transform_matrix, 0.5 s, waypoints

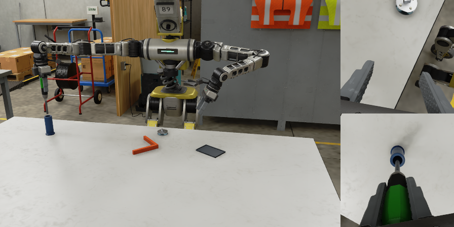R 499 -554 247, 0 -1 -100, 61 79 0, 27. L 336 216 130, 13 -48 -87, -97 -25 -1, 66. Base. Camera 2005 431 697, -92 -20 -33, -21 98 -1
right matrix: -0.790 0.613 0.000 0.499 0.613 0.790 -0.006 -0.554 -0.003 -0.005 -1.000 0.247; gripper: 0.027
left matrix: 0.218 -0.967 0.132 0.336 -0.842 -0.255 -0.476 0.216 0.494 -0.007 -0.869 0.130; gripper: 0.066
base: 0.000 0.000 0.000

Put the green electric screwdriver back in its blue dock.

right matrix: -0.790 0.613 0.004 0.498 0.613 0.790 -0.006 -0.553 -0.006 -0.003 -1.000 0.196; gripper: 0.000
left matrix: 0.217 -0.967 0.132 0.336 -0.842 -0.254 -0.477 0.216 0.494 -0.008 -0.869 0.130
